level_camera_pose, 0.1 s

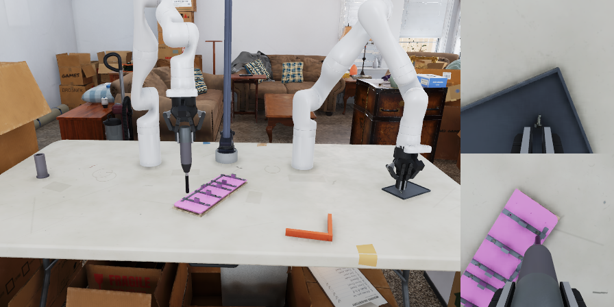R -144 343 1155, 0 100 1, -100 1 -6, 38. L 621 547 1244, 0 100 -1, -100 0 -9, 8. Camera 585, 0 33 94, 100 0 0
R464586539500600501400501494038 L655637561500600499400500491008

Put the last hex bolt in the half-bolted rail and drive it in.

R464586539500600501400501494028 L655636561500600499403500474007
